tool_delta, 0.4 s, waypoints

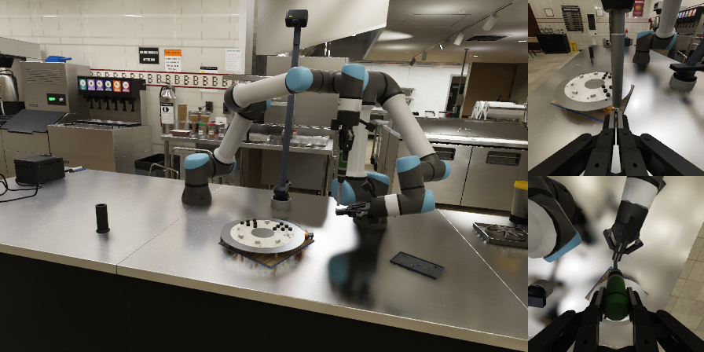R 289 185 1096, -1 100 -1, -2 -1 -100, 30. L 307 395 1088, -91 29 30, 31 0 95, 2. Camera 532, 1 25 97, 100 -5 0

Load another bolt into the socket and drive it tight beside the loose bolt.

R496500510500500500470 L500499500500500500498
